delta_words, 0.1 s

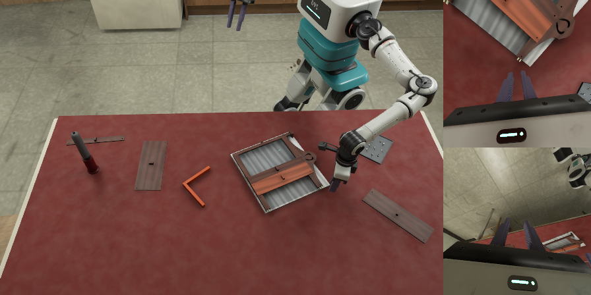R 39 995 1486, -22 91 -36, 85 0 -53, 40. L 396 1161 711, -1 100 0, 32 0 95, 22. Base. Camera 1235, -1 79 61, 100 2 0

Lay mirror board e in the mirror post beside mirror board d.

R right 0 L right 46 near 15 ccw 12
